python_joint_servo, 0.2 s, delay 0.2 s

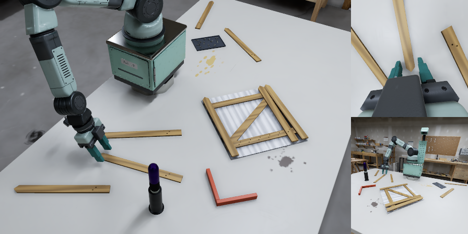R joints 110 61 28 113 -19 15 -89, 93 -433 29, 34 7 -94, 21 -98 0, 44. Camera 681 -920 958, -36 59 -72, 85 52 0
arm.servo_j([1.924, 1.070, 0.482, 1.980, -0.326, 0.270, -1.546])
arm.gripper.move(0.044)

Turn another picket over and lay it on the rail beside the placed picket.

arm.servo_j([1.915, 1.094, 0.471, 1.970, -0.332, 0.253, -1.547])
